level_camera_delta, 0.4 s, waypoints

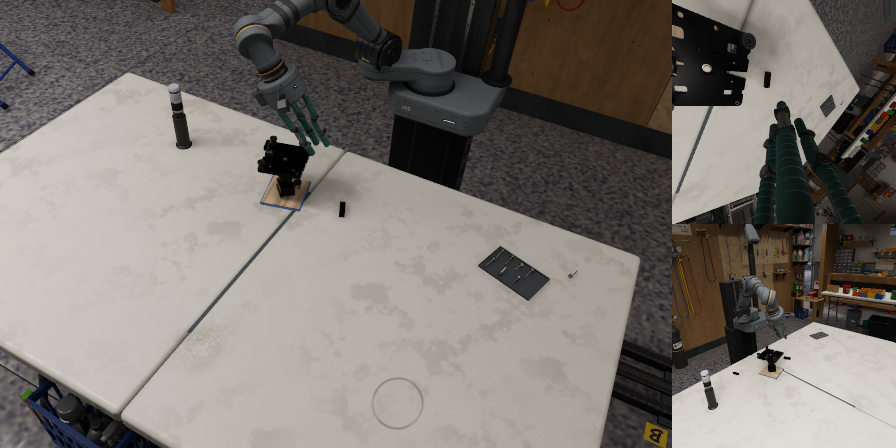R -13 879 1153, 48 87 -12, 62 -24 75, 33. Base. Camera 1098, 3 71 71, 100 -4 0

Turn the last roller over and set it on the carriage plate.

R386537565513500556500
